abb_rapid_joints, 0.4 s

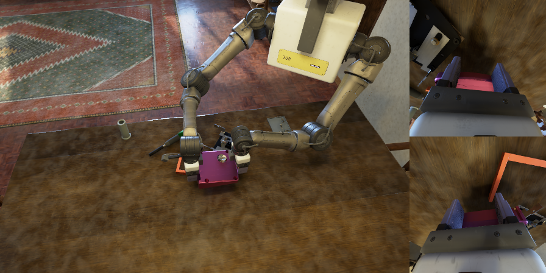R joints 59 27 -63 65 -121 88 81, 640 -238 110, 2 -3 -100, -77 -64 0, 64. L joints 43 -7 -51 73 29 -109 4, 504 -74 105, -3 4 -100, 76 65 0, 64. Torso joints 615. Base. Camera 1149 124 1095, -55 -32 -77, -48 88 -1
T_ROB_R: MoveAbsJ [59.1,26.9,-62.7,64.7,-121.4,88.3,81.4], vmax, fine, tool0;
T_ROB_R: g_MoveTo 63.7;
T_ROB_L: MoveAbsJ [42.8,-6.7,-50.8,73.5,29.5,-109.0,3.5], vmax, fine, tool0;
T_ROB_L: g_MoveTo 64.1;
Set_torso [614.5];
Set_base [0.0,0.0,0.0];

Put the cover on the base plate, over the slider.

T_ROB_R: MoveAbsJ [58.8,26.5,-62.8,65.7,-120.8,88.7,81.8], vmax, fine, tool0;
T_ROB_L: MoveAbsJ [43.3,-7.2,-50.4,73.3,29.3,-107.9,3.8], vmax, fine, tool0;
T_ROB_L: g_MoveTo 64.0;
Set_base [-13.9,-9.3,0.5];
